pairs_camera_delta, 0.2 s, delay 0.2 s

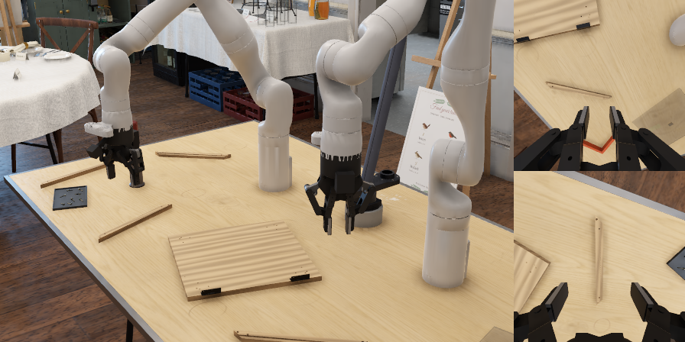R -348 18 1783, 2 93 38, -78 -22 58, 85. L 156 97 1307, 1 93 38, 100 -4 6, 30. Camera 821, -2 -93 -37

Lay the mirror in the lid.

R: position x=+0 y=+0 z=+0 | L: position x=+55 y=+43 z=-30 rotation rx=-0.7 ry=-23.0 rz=-9.6 grip=-1
